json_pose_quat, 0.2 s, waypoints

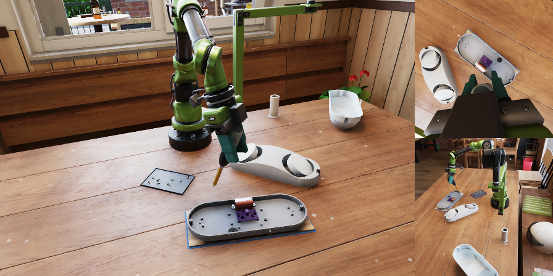R 447 13 204, 20 21 -96, 63 -78 -4, 35. Camera 967 -203 556, -84 24 -49, 30 95 -5
{"arm": {"position": [0.447, 0.013, 0.204], "rotation": [0.069, -0.934, -0.325, -0.130], "gripper": 0.035}}

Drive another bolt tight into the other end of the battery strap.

{"arm": {"position": [0.453, 0.042, 0.221], "rotation": [0.071, -0.930, -0.288, -0.218], "gripper": 0.000}}
